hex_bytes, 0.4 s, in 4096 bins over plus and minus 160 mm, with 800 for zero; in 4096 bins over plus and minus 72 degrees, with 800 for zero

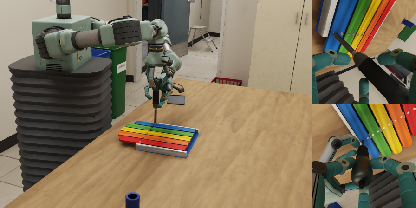R 9 452 1500, 1 100 -2, -99 1 -17, 28, tips 0 -25 144, 18 10 143, -18 10 143. L 14 533 1507, -31 59 -75, 69 -40 -60, 50, tips 0 33 134, 29 -16 134, -28 -16 134. Base. Camera 1421, 1 34 94, 100 -2 0

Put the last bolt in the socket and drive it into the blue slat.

7F57FD807800800800E808008008008008008008008008007E5812820800800800A65800800800800800800800800800800800800
